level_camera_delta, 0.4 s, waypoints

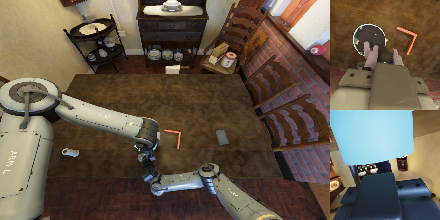R -144 769 165, -29 34 89, -95 0 -31, 0. L -72 636 173, 0 94 34, 100 0 0, 37. Base. Head 0 62. Camera 880, 0 88 47, 100 0 0

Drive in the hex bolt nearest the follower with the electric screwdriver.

R502506499498500499500 L500505498500500500490
